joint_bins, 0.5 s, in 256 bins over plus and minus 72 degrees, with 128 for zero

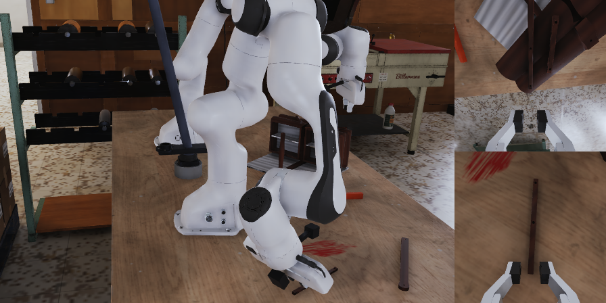R joints -59 21 -25 145 59 48 12, 144 -726 37, 48 26 -84, 52 -85 3, 23. L joints 25 24 14 100 -6 57 34, 579 -37 241, -2 0 -100, 12 99 0, 17. Camera -231 -1581 674, 22 91 -34, 98 -22 3

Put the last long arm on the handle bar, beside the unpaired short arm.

127 130 127 126 128 131 133 75 128 128 128 128 128 128 128 54
